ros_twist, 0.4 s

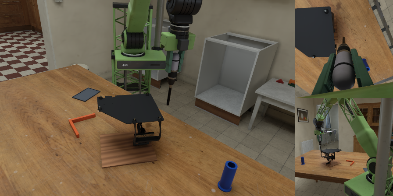R 842 74 346, -2 -3 -100, -30 95 -3, 32. Base. Camera 1568 -140 643, -86 15 -48, 14 99 5

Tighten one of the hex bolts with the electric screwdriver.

twist: {linear: {x: -0.153, y: -0.110, z: 0.044}, angular: {x: -0.03, y: 0.01, z: 0.00}}
gripper: {position: 0.000}
cmd_vel: {linear: {x: 0.000, y: 0.000}, angular: {z: 0.000}}
